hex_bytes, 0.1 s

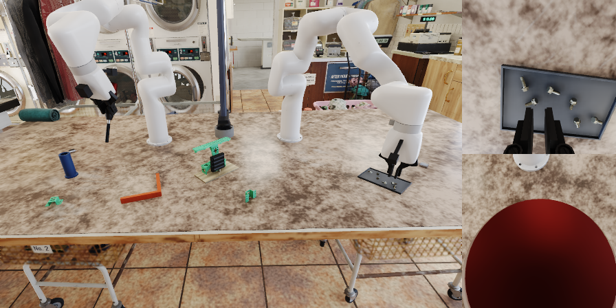R -442 248 887, 6 92 39, 95 7 -32, 29. L 552 469 777, 0 100 0, -73 0 68, 12. Camera 525, -1 45 89, 100 3 0

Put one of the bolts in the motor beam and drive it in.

8888FB8117467F2905FFF7E67D17EC7FF802971DDA
